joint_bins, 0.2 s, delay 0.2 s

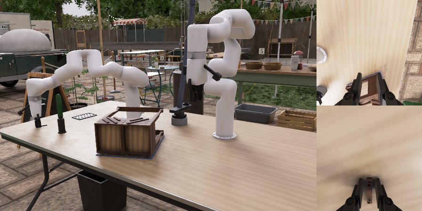R joints 4 64 -63 89 61 66 -49, 526 -722 25, 0 0 -100, -39 -92 0, 26. L joints 1 -21 -6 126 -2 75 -94, 429 366 300, 0 0 -100, 100 0 0, 32. Camera 1466 958 544, -77 -59 -23, -60 80 -3

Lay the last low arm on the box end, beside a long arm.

128 128 128 128 128 128 128 1 128 128 128 128 128 128 128 91
